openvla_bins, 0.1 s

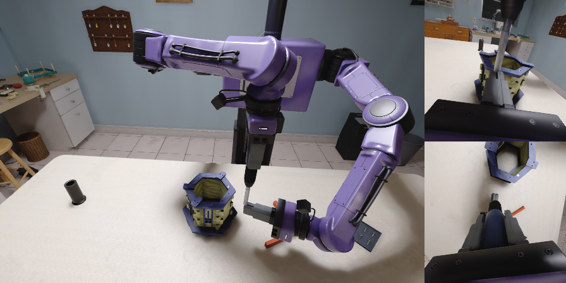R 97 38 474, -1 83 56, 7 -56 83, 35. L 102 189 571, -91 -18 36, 40 -50 76, 2. Base. Camera 620, 1 -83 -56

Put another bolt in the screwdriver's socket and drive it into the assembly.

128 128 128 128 128 128 67 128 128 128 128 128 128 9 128 128 128
